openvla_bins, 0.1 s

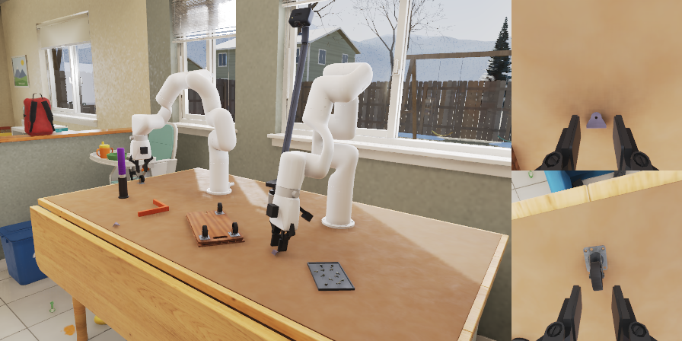R -613 -15 1936, -2 98 21, 78 -12 61, 32. L 75 223 1139, -14 98 14, 47 20 -86, 35. Camera 500, 2 -98 -21

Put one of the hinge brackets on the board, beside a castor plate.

128 128 128 128 128 128 92 128 130 129 128 128 128 99
